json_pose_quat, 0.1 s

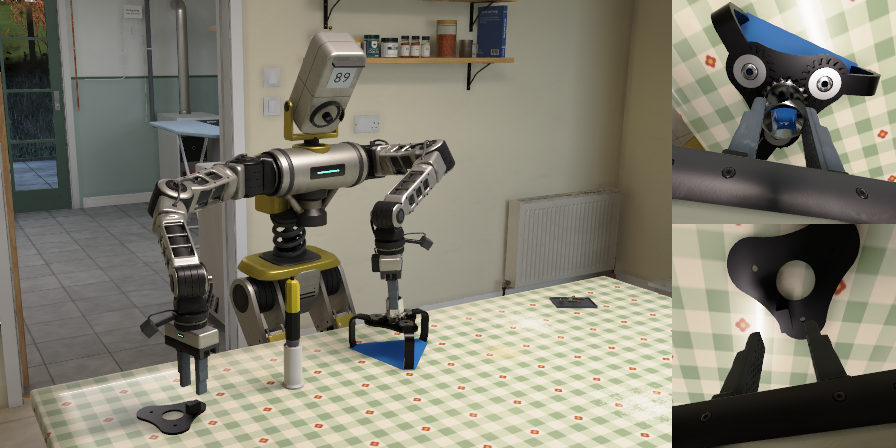R 426 -591 65, 0 0 -100, -99 -14 0, 40. L 444 -69 128, 3 9 -100, 69 -72 -5, 35. Base. Camera 1661 -1254 703, -75 62 -23, 64 77 0
{"right": {"position": [0.426, -0.591, 0.065], "rotation": [0.000, -0.754, 0.657, 0.000], "gripper": 0.040}, "left": {"position": [0.444, -0.069, 0.128], "rotation": [0.039, -0.927, -0.371, -0.032], "gripper": 0.035}, "base": [0.000, 0.000, 0.000]}

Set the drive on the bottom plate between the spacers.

{"left": {"position": [0.447, -0.069, 0.129], "rotation": [0.038, -0.929, -0.367, -0.032], "gripper": 0.000}, "base": [0.000, 0.000, -0.001]}
